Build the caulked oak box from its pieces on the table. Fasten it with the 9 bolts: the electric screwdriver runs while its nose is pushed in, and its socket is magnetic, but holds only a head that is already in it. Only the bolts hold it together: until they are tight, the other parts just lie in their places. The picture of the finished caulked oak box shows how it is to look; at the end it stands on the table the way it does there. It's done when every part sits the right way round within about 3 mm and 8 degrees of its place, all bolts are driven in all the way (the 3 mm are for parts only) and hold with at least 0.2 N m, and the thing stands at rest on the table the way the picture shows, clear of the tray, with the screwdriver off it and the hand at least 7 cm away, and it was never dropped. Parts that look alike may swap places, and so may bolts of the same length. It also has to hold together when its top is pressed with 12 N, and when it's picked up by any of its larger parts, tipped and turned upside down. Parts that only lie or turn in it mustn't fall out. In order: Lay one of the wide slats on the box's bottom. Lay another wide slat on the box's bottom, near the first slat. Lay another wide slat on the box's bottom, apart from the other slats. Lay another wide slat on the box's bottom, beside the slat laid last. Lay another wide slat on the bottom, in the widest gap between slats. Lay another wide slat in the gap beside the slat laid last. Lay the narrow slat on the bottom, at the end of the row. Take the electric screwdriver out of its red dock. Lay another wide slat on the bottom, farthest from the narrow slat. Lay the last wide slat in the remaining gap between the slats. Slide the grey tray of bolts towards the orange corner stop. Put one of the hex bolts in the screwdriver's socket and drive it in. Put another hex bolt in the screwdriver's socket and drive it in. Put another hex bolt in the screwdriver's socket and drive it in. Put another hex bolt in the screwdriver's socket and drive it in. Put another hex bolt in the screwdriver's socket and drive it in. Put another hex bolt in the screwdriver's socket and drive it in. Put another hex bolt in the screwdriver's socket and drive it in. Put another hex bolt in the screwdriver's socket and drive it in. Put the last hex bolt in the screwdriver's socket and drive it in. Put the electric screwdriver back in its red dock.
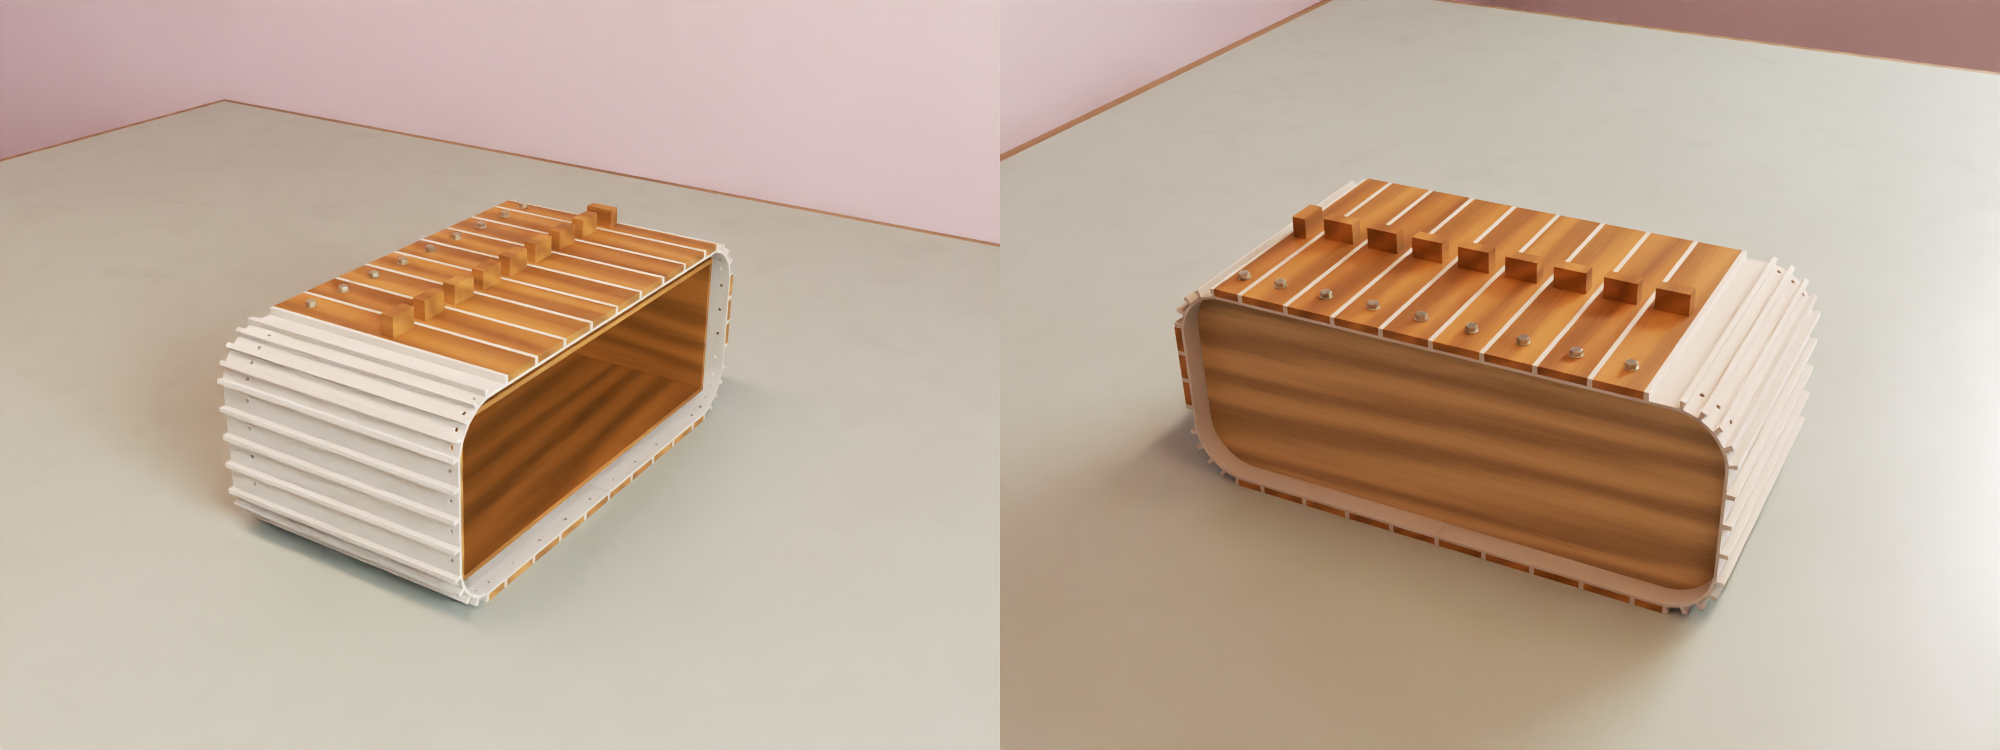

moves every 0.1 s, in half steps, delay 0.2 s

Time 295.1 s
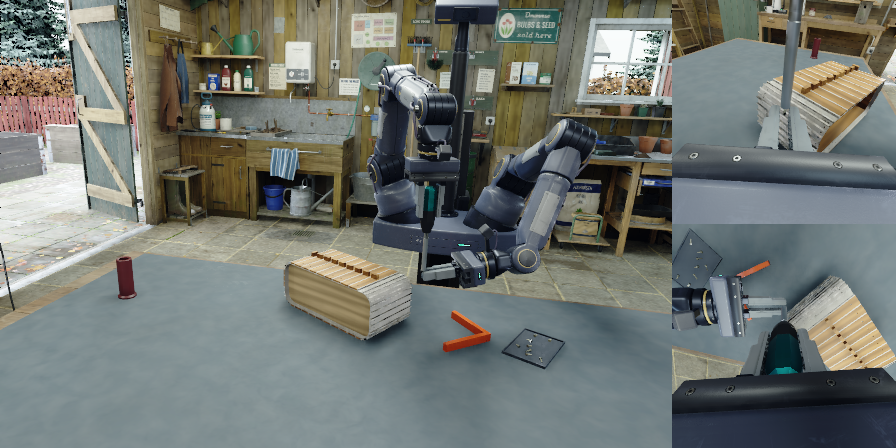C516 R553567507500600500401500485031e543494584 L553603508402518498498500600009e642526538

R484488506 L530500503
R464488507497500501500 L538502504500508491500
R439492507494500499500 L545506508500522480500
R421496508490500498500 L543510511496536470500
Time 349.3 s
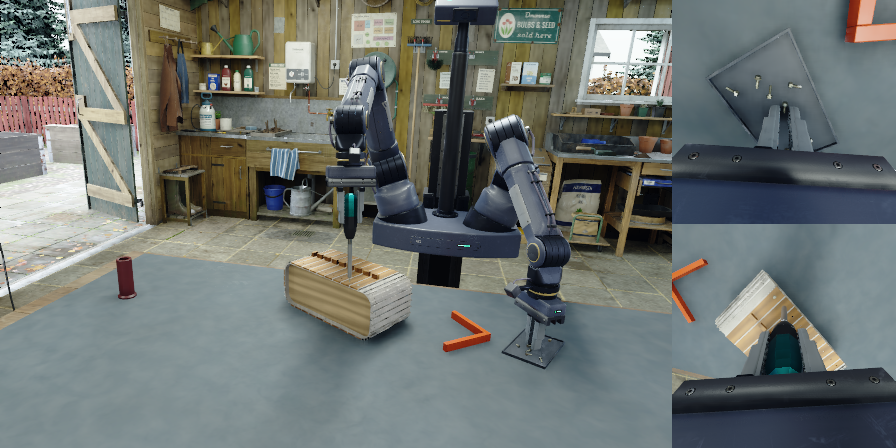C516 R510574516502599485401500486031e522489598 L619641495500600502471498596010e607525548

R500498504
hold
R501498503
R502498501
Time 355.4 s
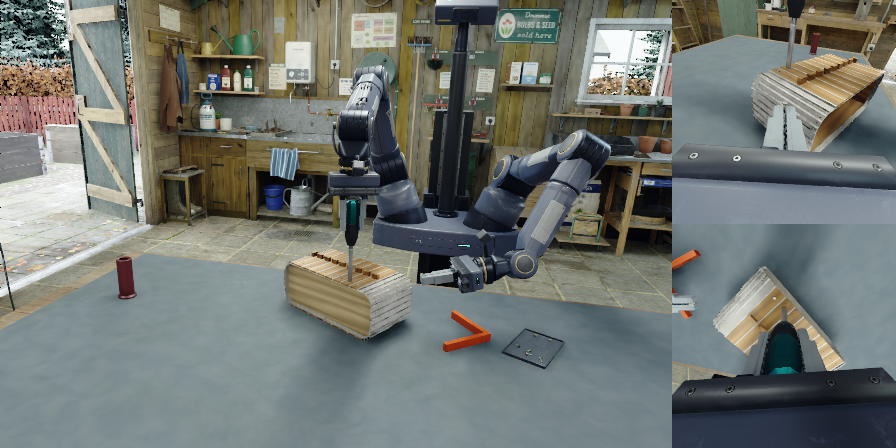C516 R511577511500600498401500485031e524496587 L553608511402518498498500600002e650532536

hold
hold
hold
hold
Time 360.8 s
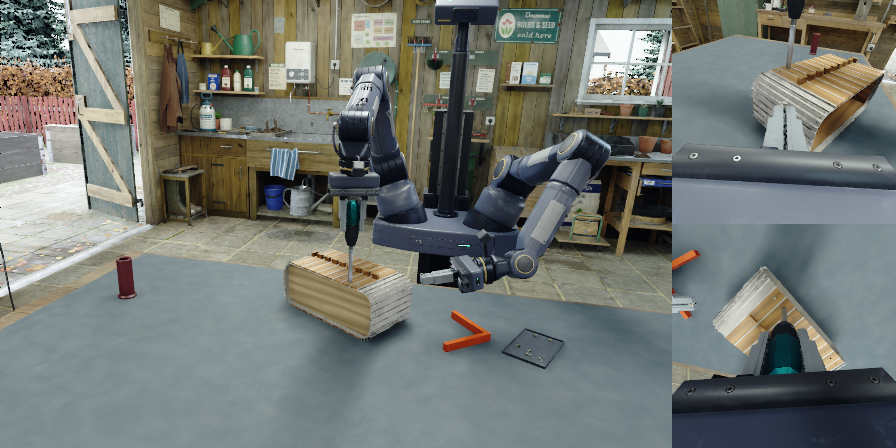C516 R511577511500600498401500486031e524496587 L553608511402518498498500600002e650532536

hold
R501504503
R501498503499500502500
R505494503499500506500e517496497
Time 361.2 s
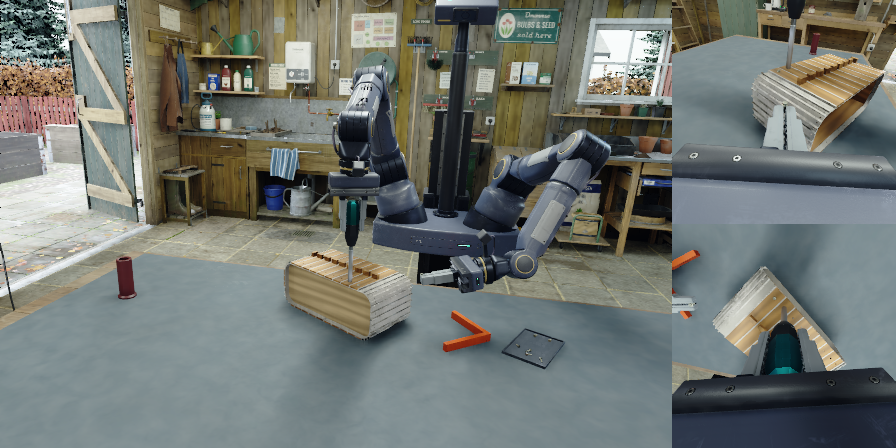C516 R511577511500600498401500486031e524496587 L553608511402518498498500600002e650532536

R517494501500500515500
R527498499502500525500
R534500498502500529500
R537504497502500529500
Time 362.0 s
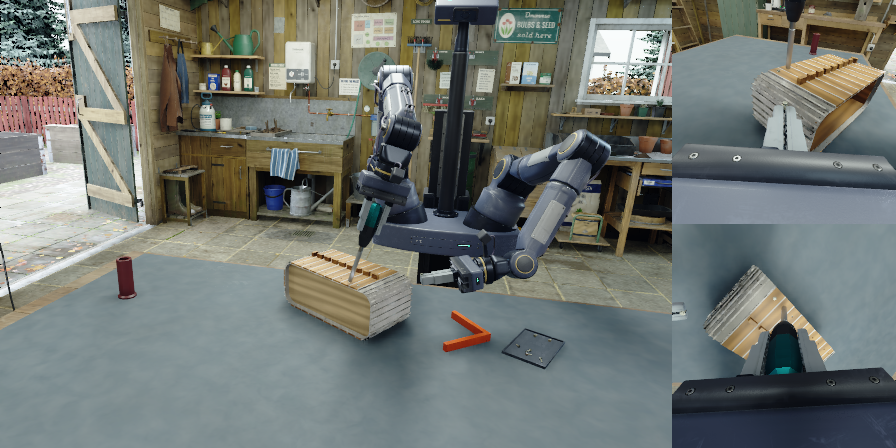C516 R522578510466594501407467485031e544495584 L553607511402518498498500600002e650532536

R517492501500500513500
R514478502
R523460502500500496500
R539450501497500483500
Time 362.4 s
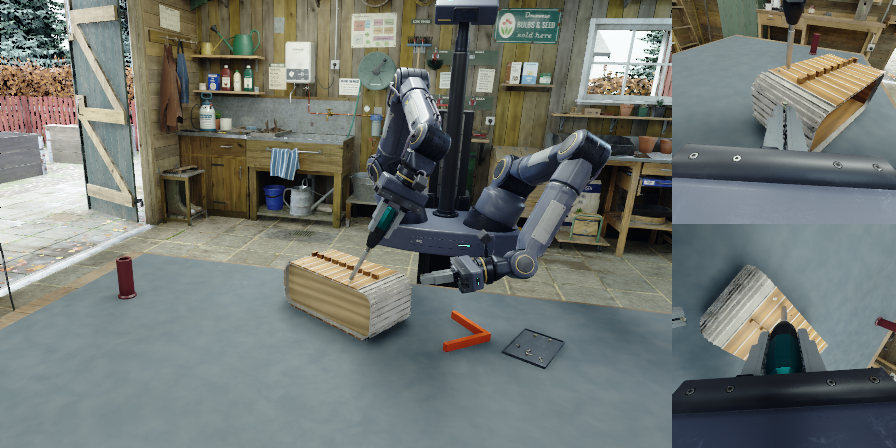C516 R526578510455589502411456485031e550496582 L553608511402518498498500600002e650532536

R557456500496500470500
R570462497497500459500
R574468497499500455500
R576472498497500459500
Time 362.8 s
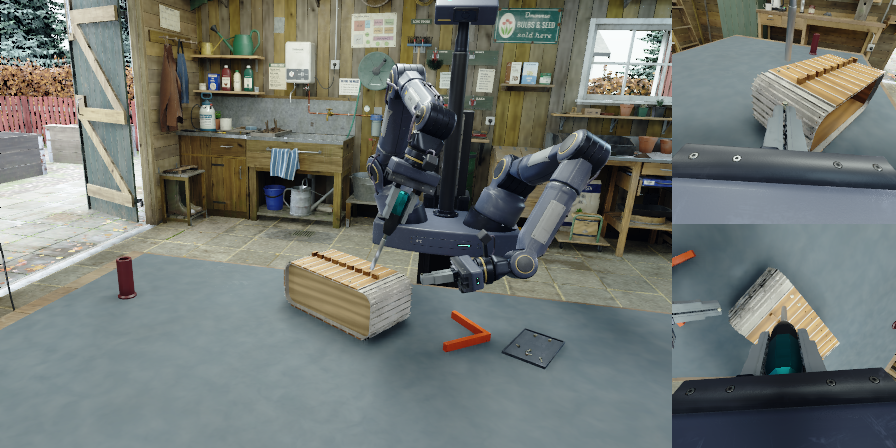C516 R536569509470595500406470486031e549494586 L553607511402518498498500600002e650532536

R571484500498500466500
R555496499498500477500
R533508500
R513510501499500497500
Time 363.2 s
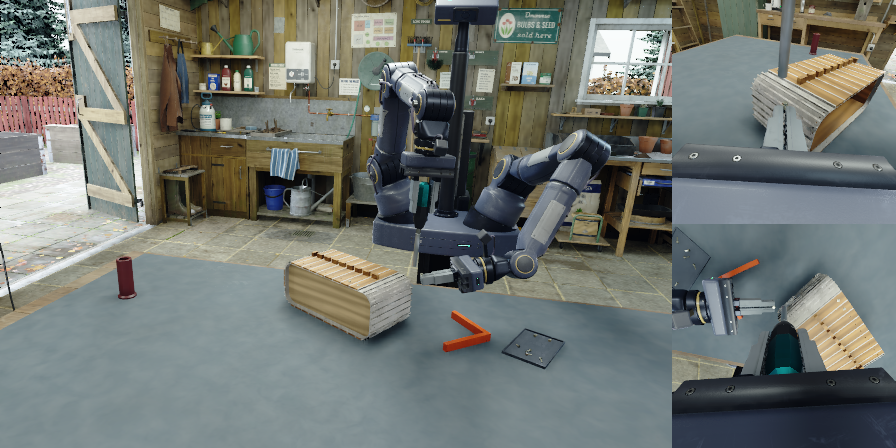C516 R551565509497600499401497486031e544493587 L553608511402518498498500600002e650532536

R502506501
hold
hold
hold
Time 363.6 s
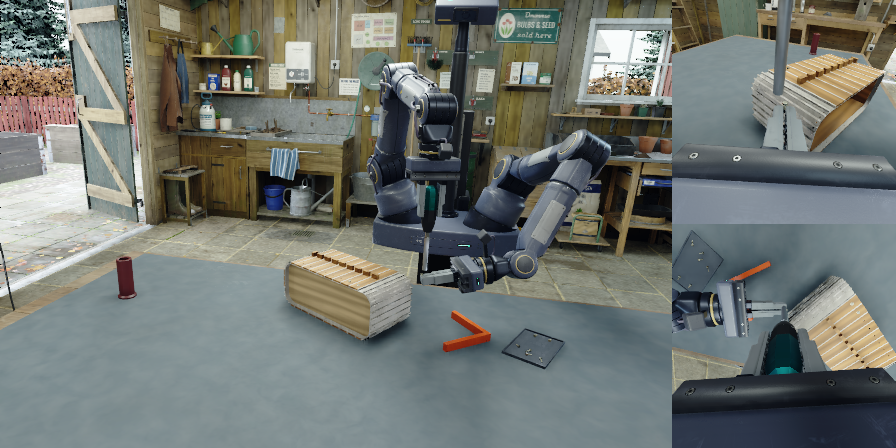C516 R554567508500600498401500486031e544493586 L553608511402518498498500600002e650532536

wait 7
L499498502
L504494497491500500500
L508490488478500501500
L509486486471500500500
L504486491474500499500
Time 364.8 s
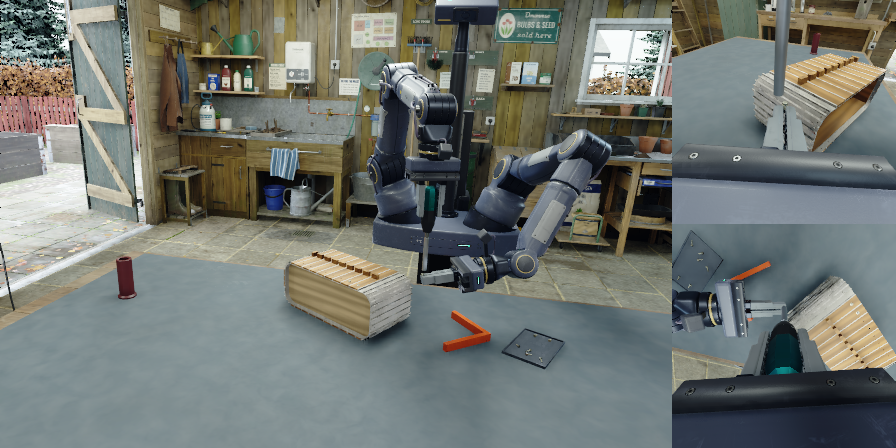C516 R554567508500600498401500486031e544493586 L554607510402518498498504600002e651532536

R499498502 L501486498483500499500
L499488502
L499492502
L498492499
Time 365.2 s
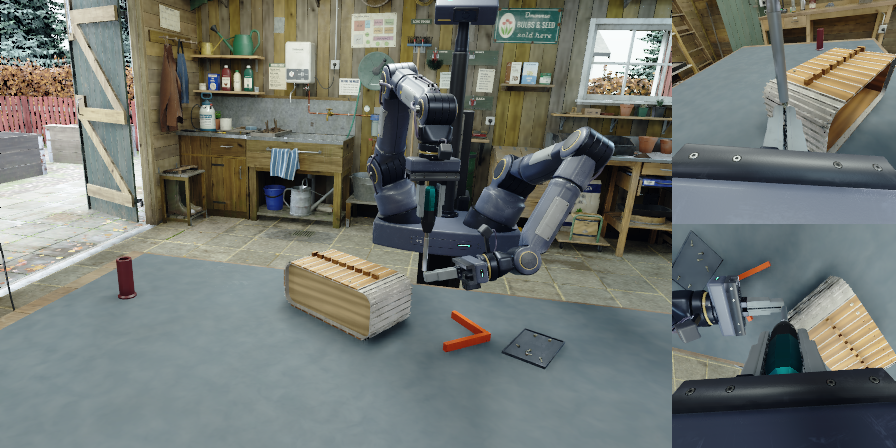C516 R554567508500600498401500486031e544493586 L555604508402518495498520598002e652531537

L499494497
L499494497502500501500
R500500504502486501500 L500496500510500502500
R500500504502466501500 L500496504521500503500
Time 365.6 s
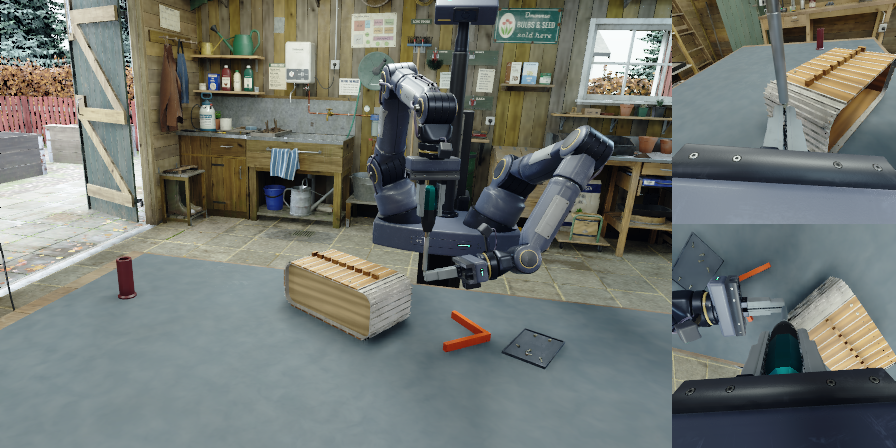C516 R554566508500600498401500486031e543493586 L554604507402519495499520598002e652530537

R498502504502444501500 L499496506525500503500
R498500504502428501500 L499496506523500502500
R500500504500418500500 L497496505515498500500
R500500504500412500500
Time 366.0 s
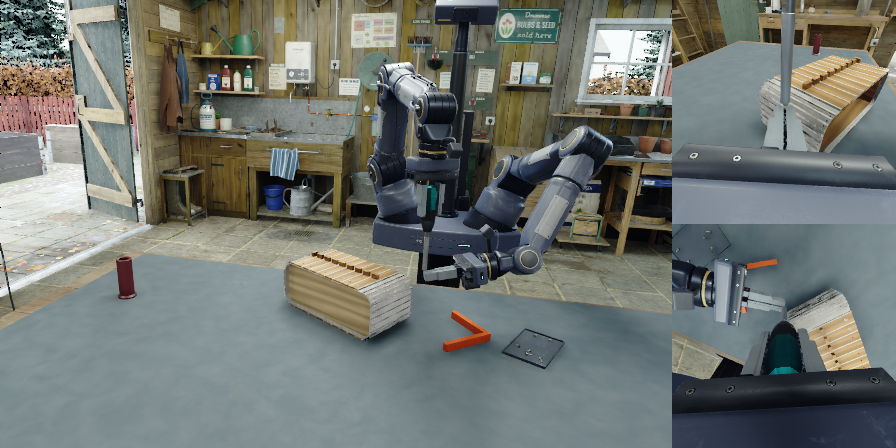C516 R554566508501600498410500457031e542493586 L554604508402518498499505600001e651530537

R501500503502412501500 L500496504502500501500
R501500503502410501500
R501500503500420500500 L502498501
R498500504500436500500
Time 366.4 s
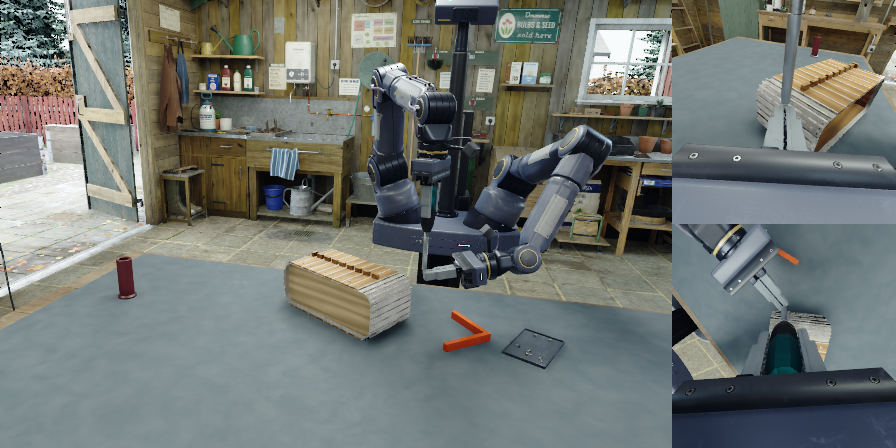C516 R555566508501600499454500411031e537494585 L554604508402519498498500600001e651529537

R498500504500482500500
R499500502500542500500
R501500503500580500500e525494503 L499498502
R501500503500592500500
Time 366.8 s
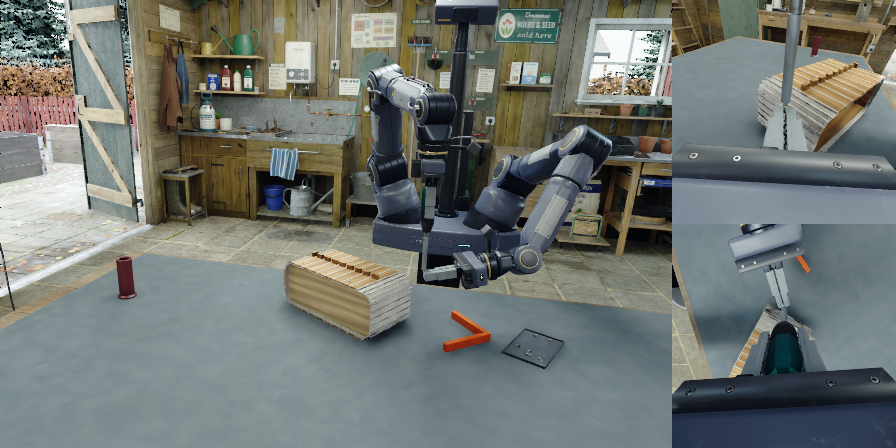C516 R555567508502600499480500402031e535495584 L554604508402519498498500600002e651530537

R501498503499596502500
R499498502500596500500
R499498502500592500500
R499498502500588500500 L501496503
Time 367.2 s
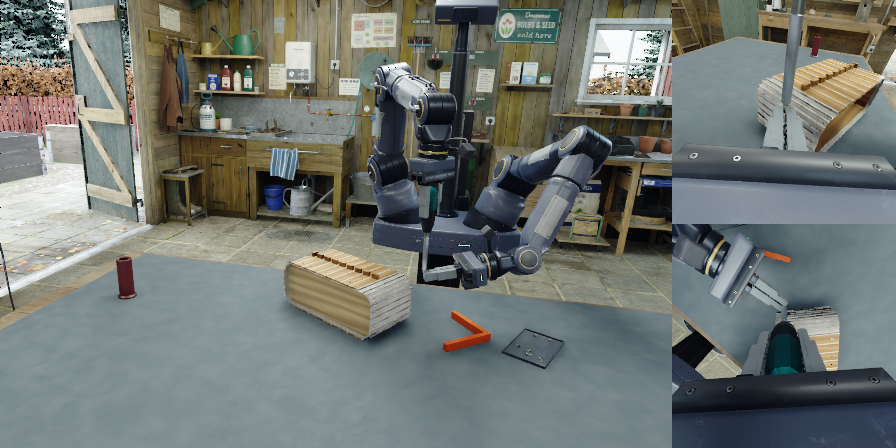C516 R554567508501600498422500437031e540494585 L554604508402518498498500600002e651530537

R500498500499560502500
R499498502500526500500 L501494503
hold
hold
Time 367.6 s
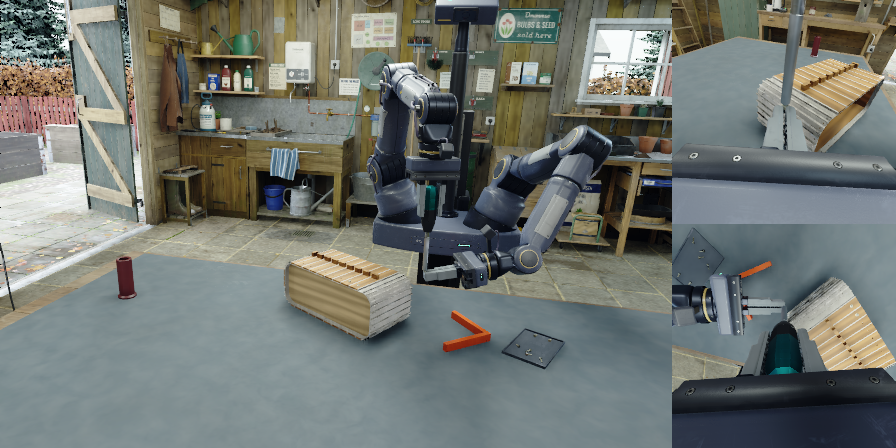C516 R554566508500600499401500485031e544493586 L554604508402518498498500600002e651530537

R499500502499500502500
hold
hold
hold
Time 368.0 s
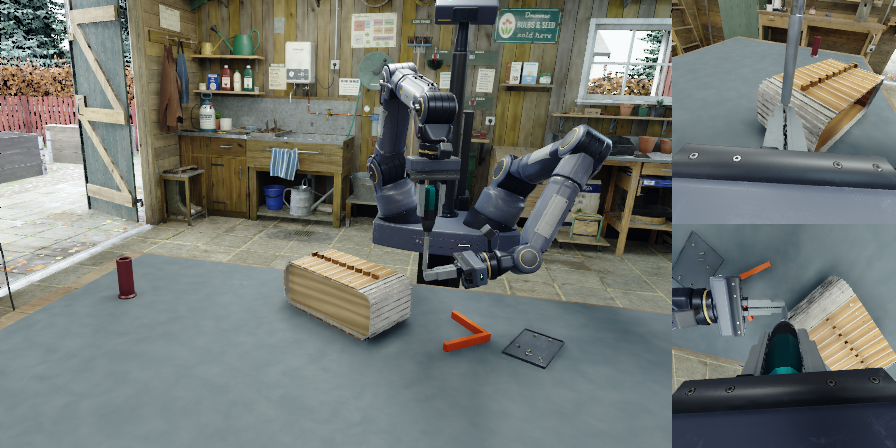C516 R554566508500600499401500486031e544493586 L554604508402519498498500600002e651529537

L501496503504500502500
L501500503514500502500e487502499
L500504504523500502500
L500502504526500501500
L502500505524500500500
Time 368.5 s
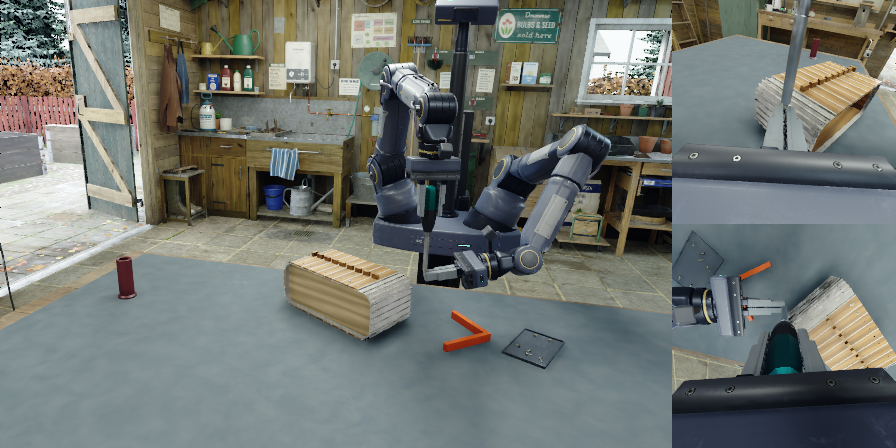C516 R554567508500600499401500486031e544493586 L554604508402518500498493600002e650529537

L500496504513500500500
L500494504504500500500
L500494504
L499494506
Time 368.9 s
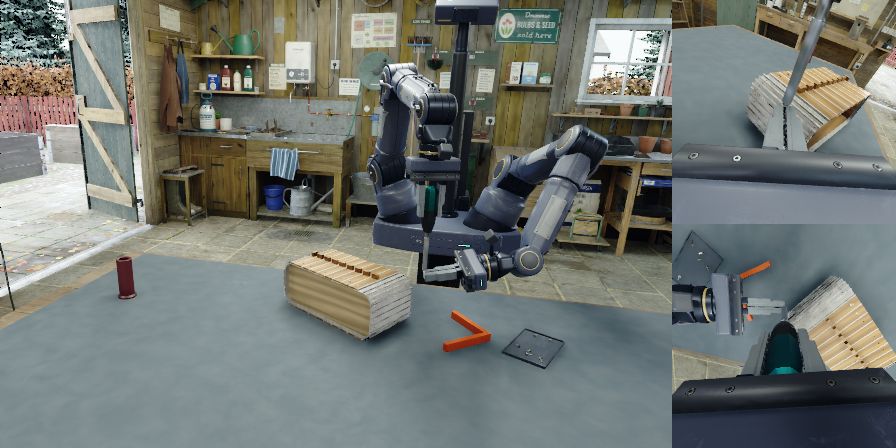C516 R554567508500600499401500486031e544493586 L554604509402518502498479598002e649529537

L499496506497500501500
R499500502499506502500 L500496504493500501500
R499500502497524501500 L501498503482502500500
R499500502497544501500 L501498498476502500500
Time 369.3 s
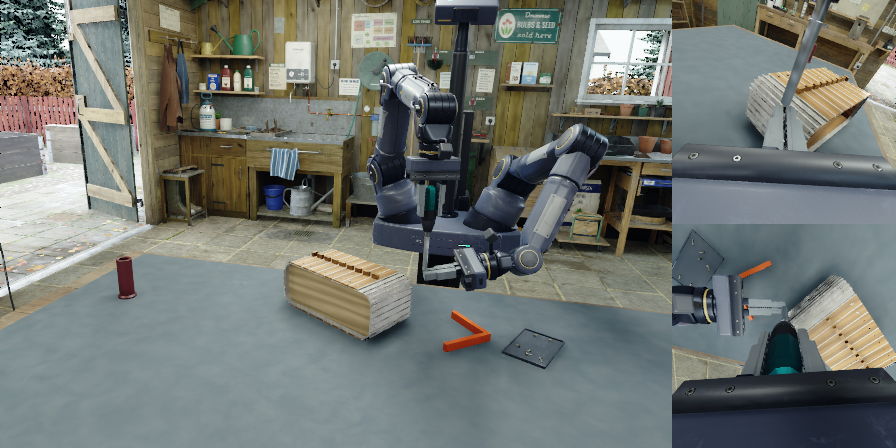C516 R554566508501600499401500486031e544493586 L554604509402518502498480598002e649529537

R499498502497564501500 L501496498476500500500
R497498501499578502500 L501496498480500500500
R499498502499586502500 L501498498487500500500
R497498501499588502500 L500500500
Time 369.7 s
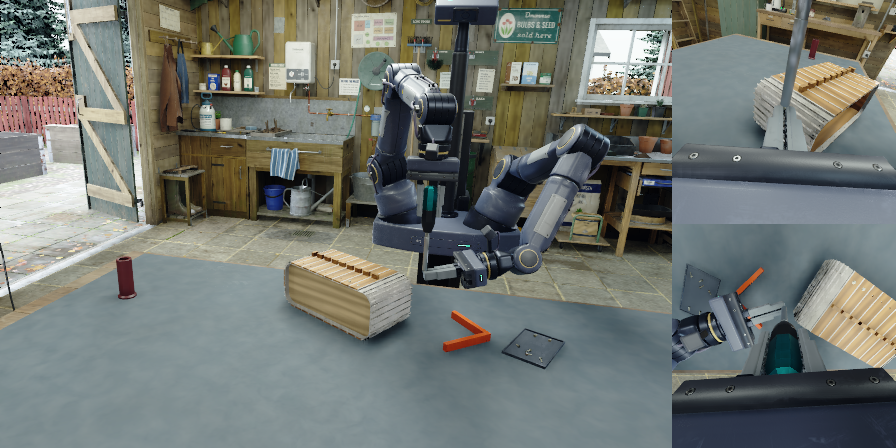C516 R554567508500600499403500523031e546493586 L554604509402518499498495600002e650529537

R498498504499590502500
R498496504499586502500
R499496502499572502500
R499498502499544502500
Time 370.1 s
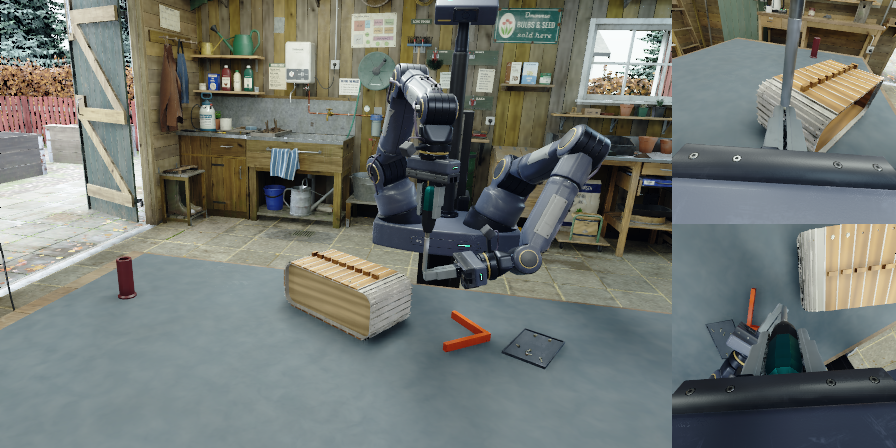C516 R554567509499600500437500578031e550493586 L554604508402518499499500600001e650529537

R499498502497488501500
R499496502497436501500e489498499
R499496502499410502500 L501498503
R500496500499404502500
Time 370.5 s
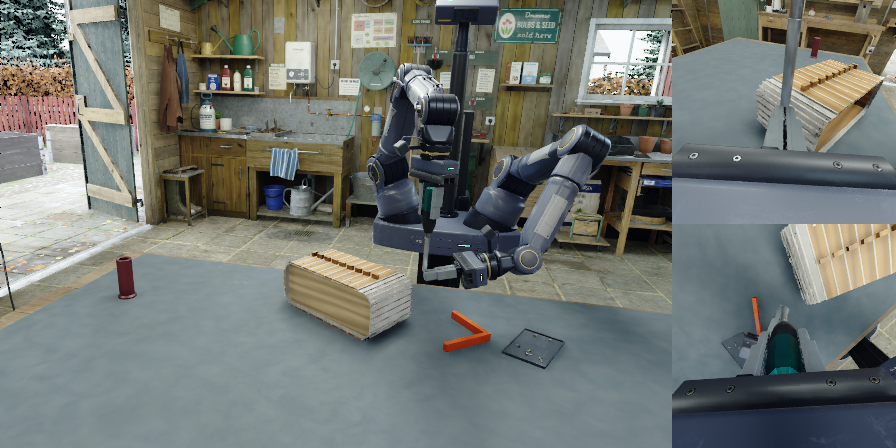C516 R554567509499600500447500585031e553493586 L554604508402518499498499600001e650529537

R499496502500402500500
R499498502498402499500
R499496502498410499500
R501496503500422500500
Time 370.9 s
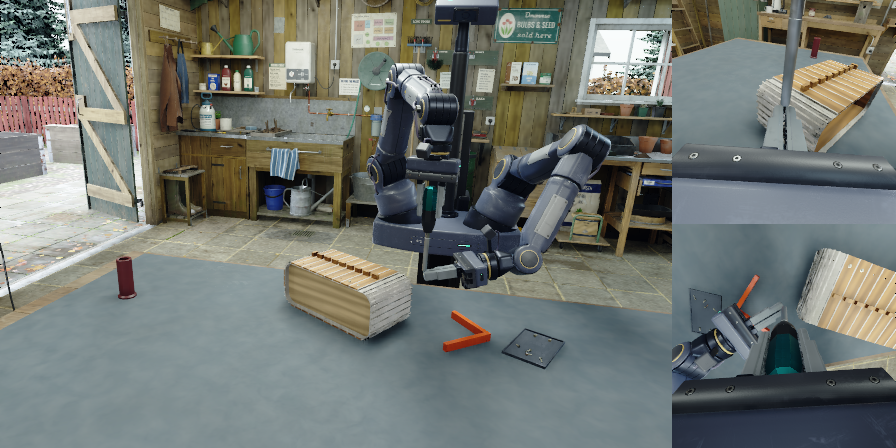C516 R554567508499600499405500530031e548493586 L554604508402518499498499600000e650529537

R502496501498456499500 L498496504
hold
R499496502500508500500 L499498502
hold
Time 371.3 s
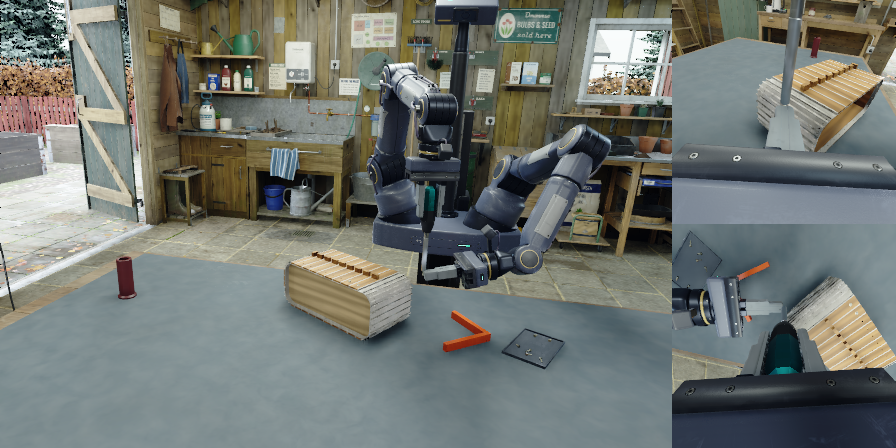C516 R554567508499600498401499485031e544493586 L555604508402518499498499600000e650529537

hold
R500498504 L501500503
hold
hold
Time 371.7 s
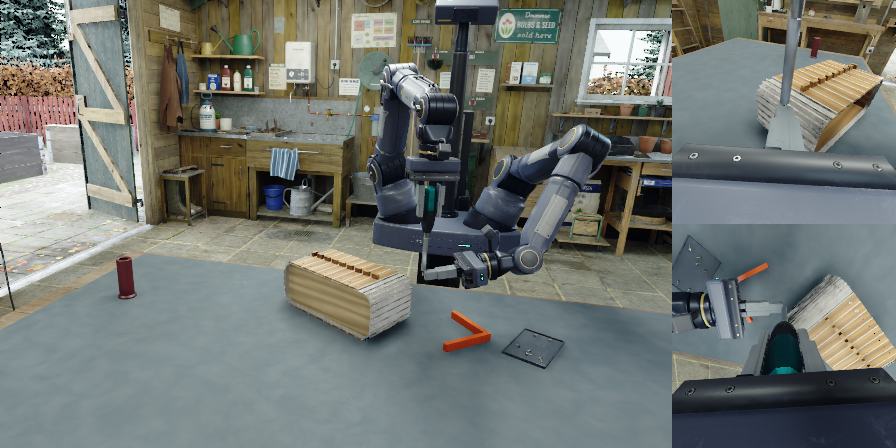C516 R554567508499600498401499489031e544493586 L554604508402518499499499600000e650529537

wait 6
L499498502500500500514
L499498502500500500510
L502500501
L508500502
R496496503 L514502502
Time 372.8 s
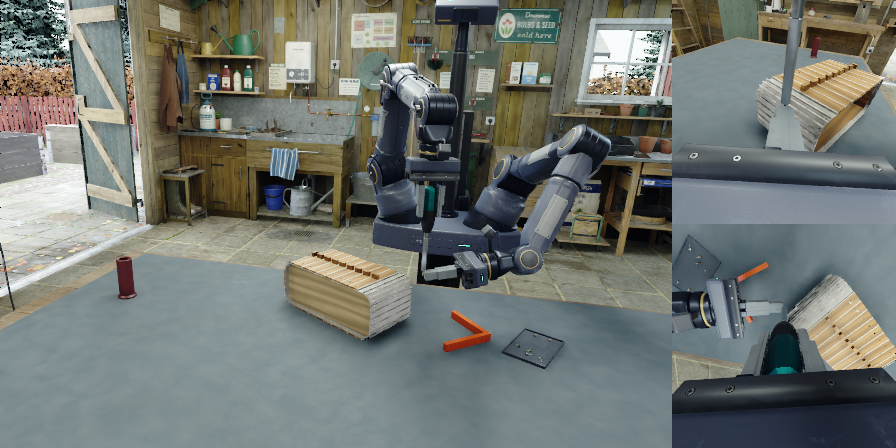C516 R554567508499600498401499489031e544493586 L555604508402518499498499600000e650529537

R489492506 L525500503
R475488511 L534500503500502496500
R451488515498498499500 L544502501499510484500
R429492520496498498500 L548508500497522472500
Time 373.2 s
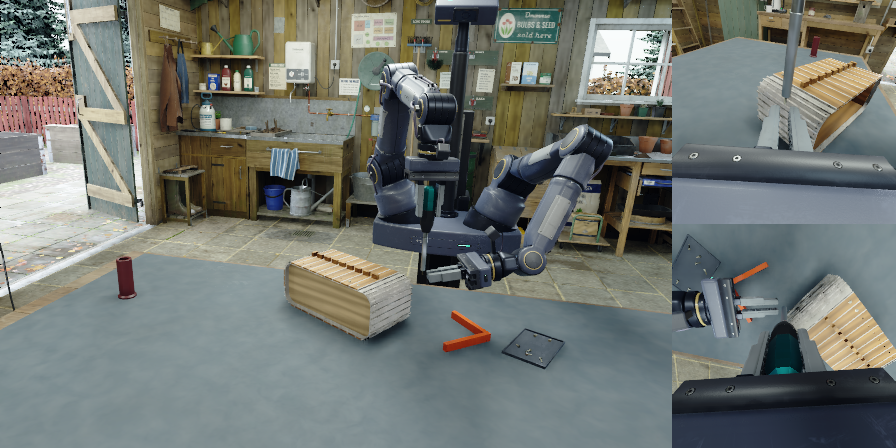C516 R553567508499600498401499489031e543493586 L558604508402518499498499600010e652529538

R414496524492498498500 L545516499495534458500
R408500528492498498500 L539520501494542446500
R405502529492498498500 L536520499487546443500
R405502529489498499500 L539522496483550446500
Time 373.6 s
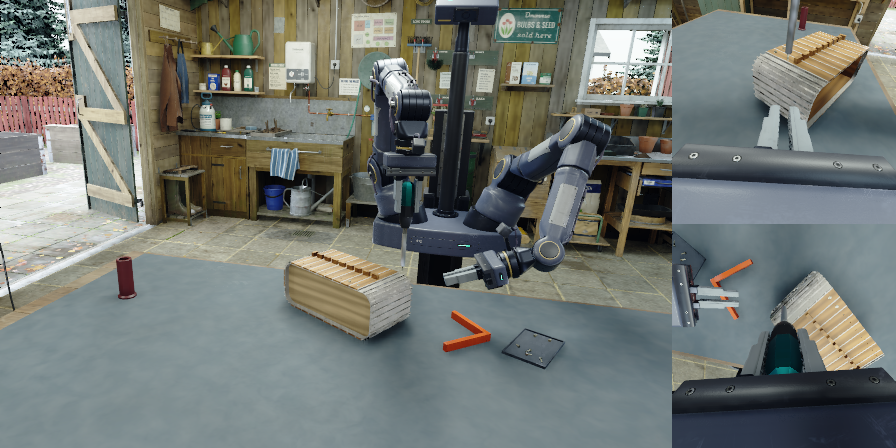C516 R539565511500600495401500488031e536490592 L568607508408537512513500599010e649522541

R410504528489498499500 L540522494479552450500
R415506527492498498500 L540520494475554453500
R425512523494498499500 L539518492471556458500
R441514519 L538516489469560463500
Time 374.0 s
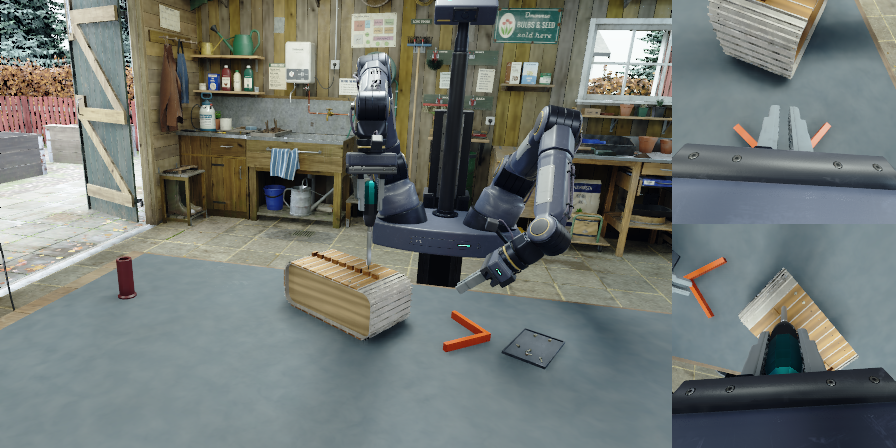C516 R519567517502599488401500486031e526487600 L576612507438571534547499588010e634517543

R465512513498500499500 L536516488469562472500
R483510508 L537516486467564476500
R496506505 L536516484469564481500
L534514483471566486500
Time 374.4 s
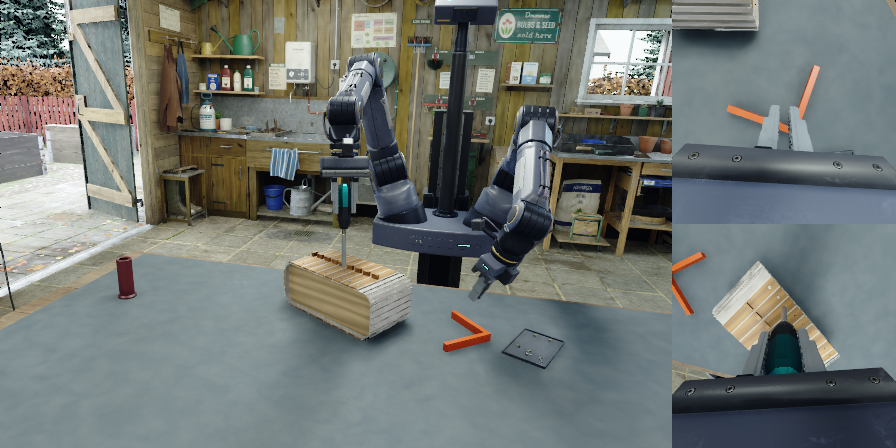C516 R506570520503599485401500485031e521487603 L585615504475591534580499560010e622517546

L534514483471568491500e485488513
L533512482475568497500
L531512481478572501500
L531512481484570501500
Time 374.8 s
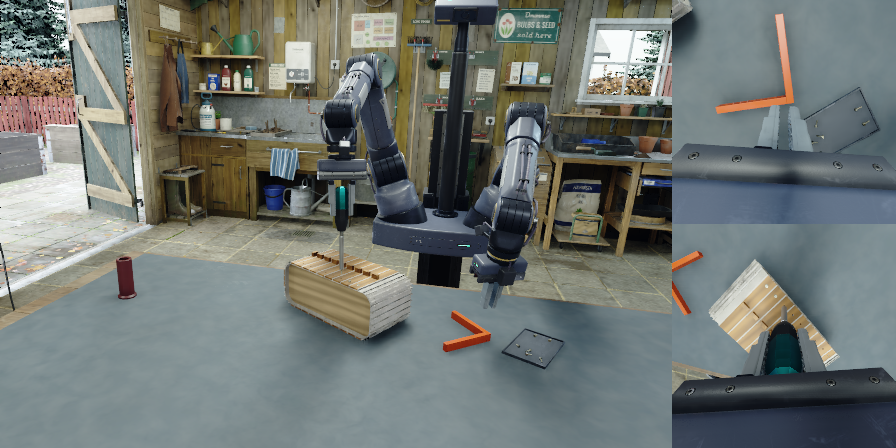C516 R505571521503599485401500486031e520487603 L592619500498598519599499516010e618515549

L528512482488570503500
L529516485489574504500
L531516486494574504500
L534518485496574503500
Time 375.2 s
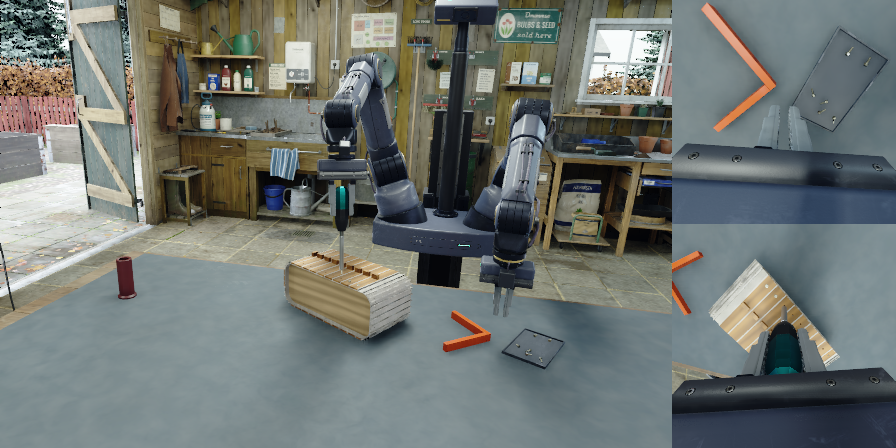C516 R505571521503599485401500486031e520487603 L598622496503600505593499463010e622513549

L537520482496574503500
L537522482498570504500
L532524484499560502500
L526528486500548500500
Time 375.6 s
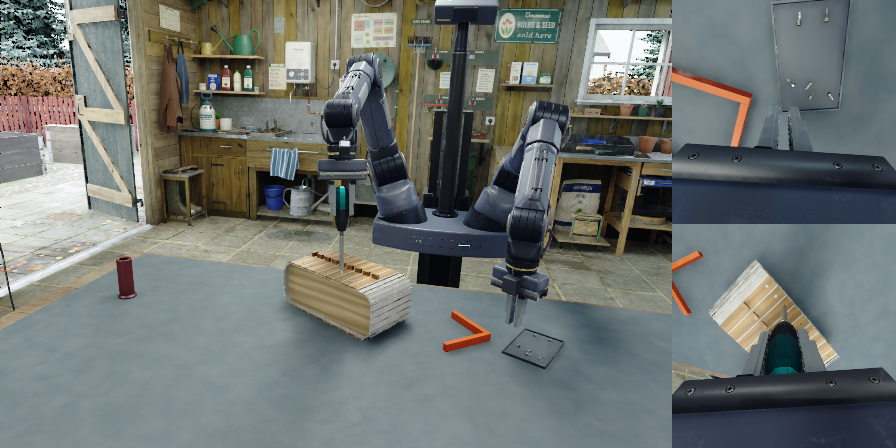C516 R505571521503599485401500486031e520487603 L605626492502600501559499420010e631515545

L518524491498530499500
L511518496500512500500
L504510502
hold
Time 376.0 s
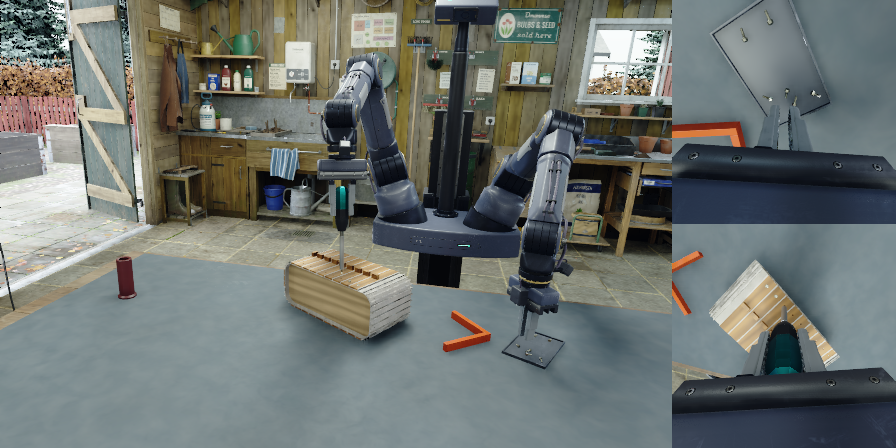C516 R505571521503599485401500486031e520487603 L611632489501600500528500404010e637520541

hold
hold
hold
hold
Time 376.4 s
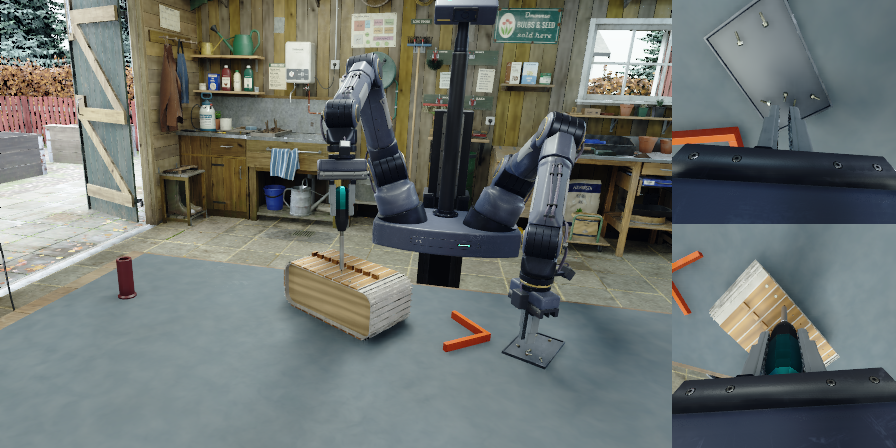C516 R505571521503599485401500486031e520487603 L611633489501600500527500404010e637522541

hold
hold
hold
hold
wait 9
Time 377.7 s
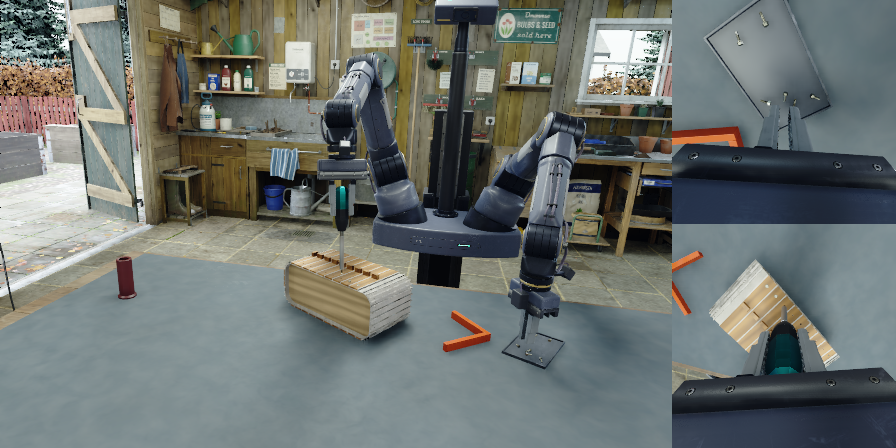C516 R505571521503599485401500486031e520487603 L611633489501600500527500404010e637521541

hold
hold
hold
hold
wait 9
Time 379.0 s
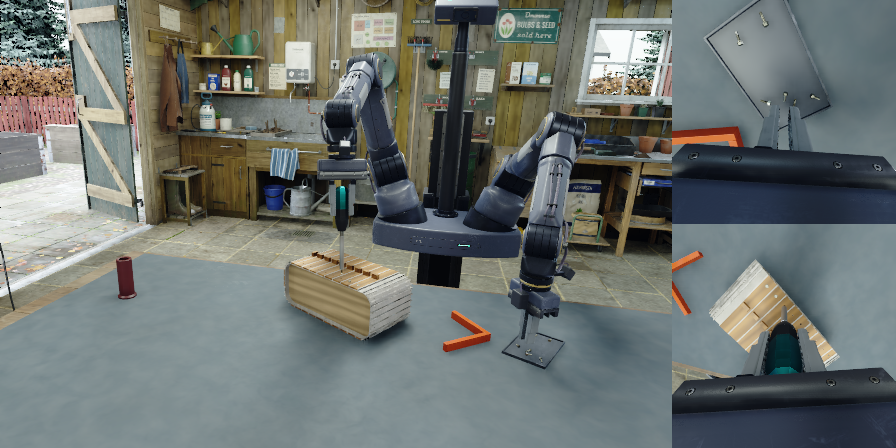C516 R505571521503599485401500486031e520487603 L611633489501600500527500404010e637521541

hold
hold
hold
hold
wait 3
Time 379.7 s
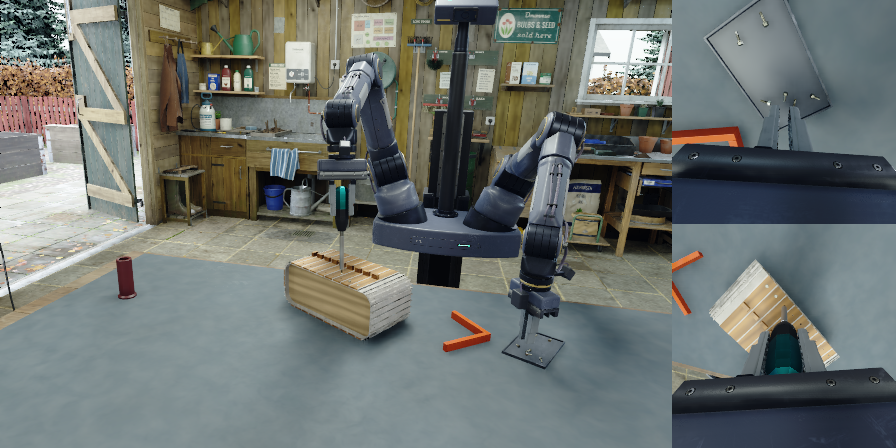C516 R505571521503599485401500486031e520487603 L611633489501600500527500404010e637521541

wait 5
R501500503 L510502502498502499500
R501504503 L518508504498506499500
R502506501 L523512507499506502500
R503504499 L523512507499506502500
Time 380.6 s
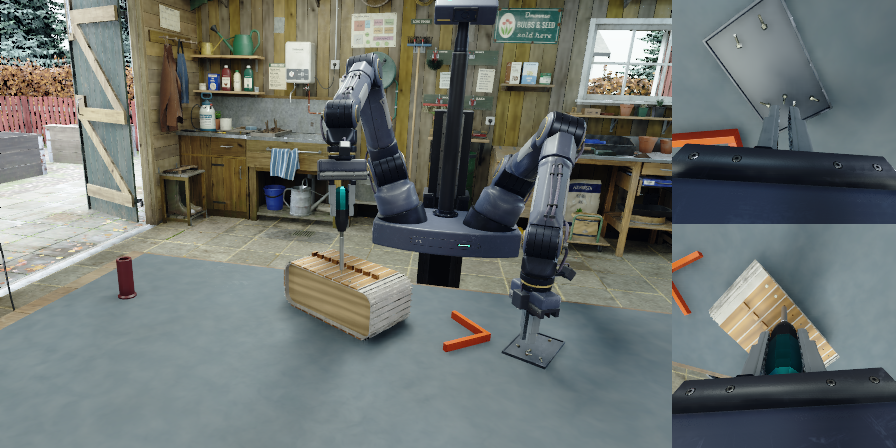C516 R505572521503599485401500486031e520487603 L612634489501600500526499403010e637521541

R502504501 L517516506
R499504502 L509520504
R499502502 L505518503500502500500
R501500503 L502512501
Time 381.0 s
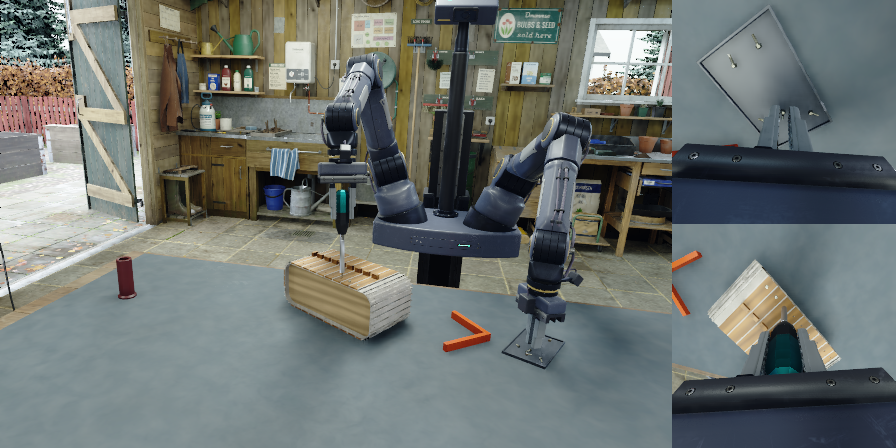C516 R505573521503599485401500486031e520488602 L616637490501600499522499402010e640522540

L499508502
R500498504 L499506502500500500490
R500498504
R500498504
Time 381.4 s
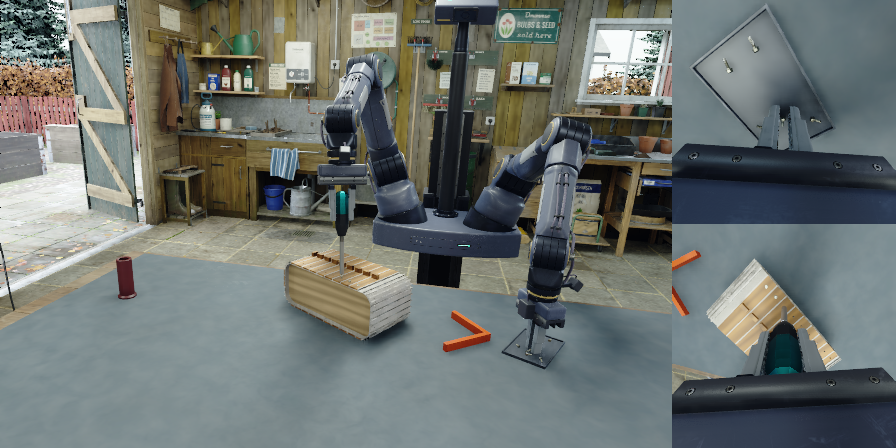C516 R505574521503599485401500486031e520488602 L616640490500600499521499402010e640524539

R501498507
hold
hold
R501498503
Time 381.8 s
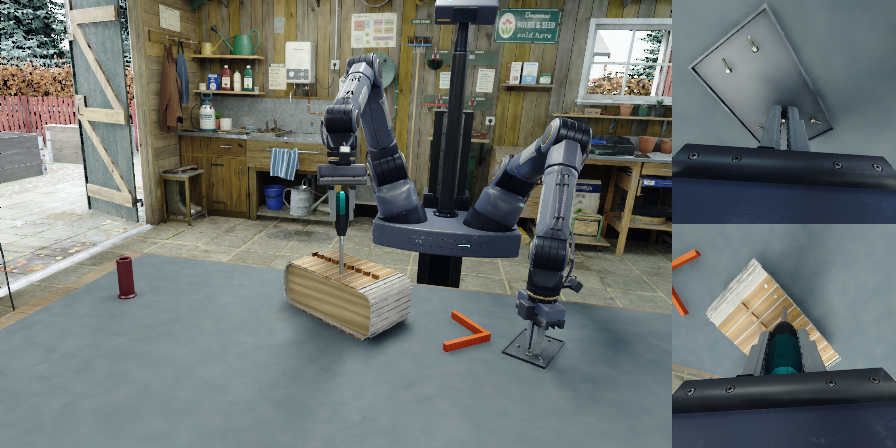C516 R505574521502599484401500486031e520487602 L616641490501600499521499402006e640525539

R502498501 L506500505
R502498501 L510500511
R502498501 L513498515
L511498514
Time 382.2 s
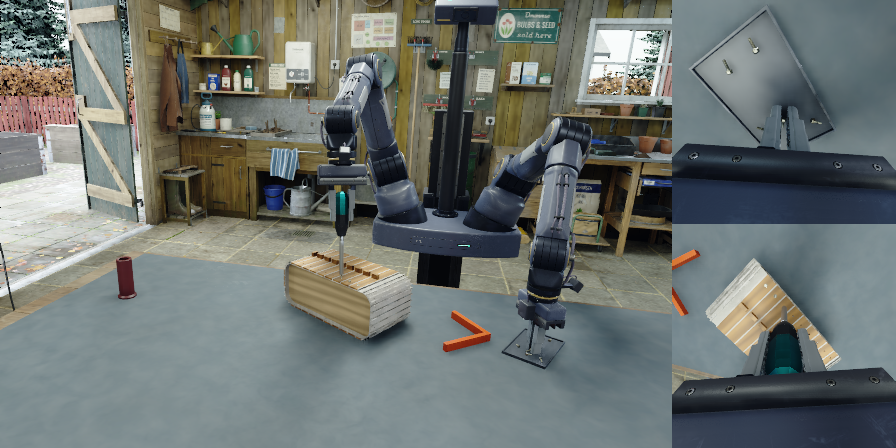C516 R505574521502599484401500486031e520487602 L617641490500600499521499402006e640524539

L511500514
L512498512500500500515
L509498509500500500505
hold
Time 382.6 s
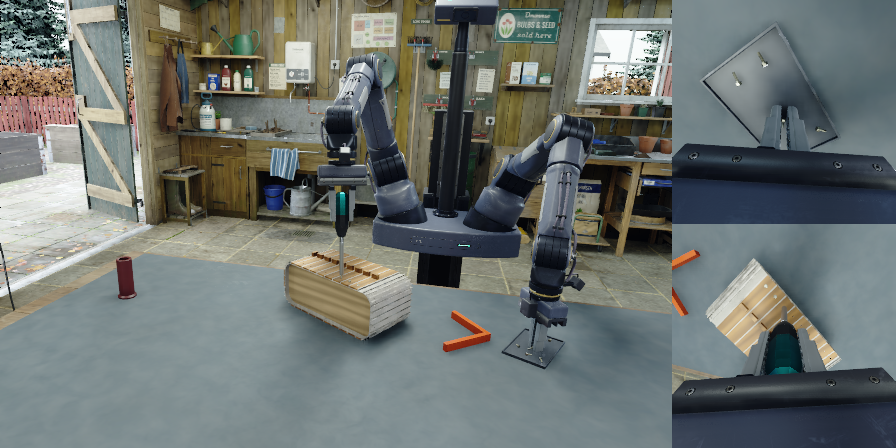C516 R505575521502599484401500486031e520488602 L619641493500600499521499402006e642523540

hold
hold
hold
hold
